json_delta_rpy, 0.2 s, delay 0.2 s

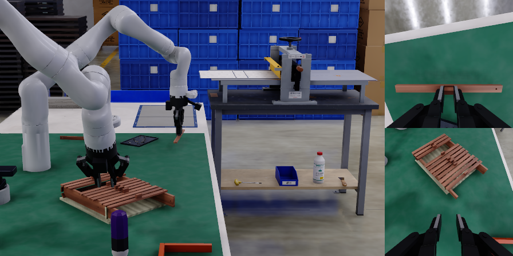R 389 -288 171, 0 50 -86, 100 0 0, 28. L 576 656 66, 1 0 -100, -16 -99 0, 17. Camera 585 -1731 669, 2 97 -24, 100 -2 0

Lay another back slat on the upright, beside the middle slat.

{"right": {"position": {"x": 0.0, "y": 0.1, "z": 0.0}}, "left": {"position": {"x": 1.6, "y": -42.6, "z": 12.7}, "rotation": {"roll": -0.1, "pitch": -0.4, "yaw": 8.7}, "grip": 0.13}}
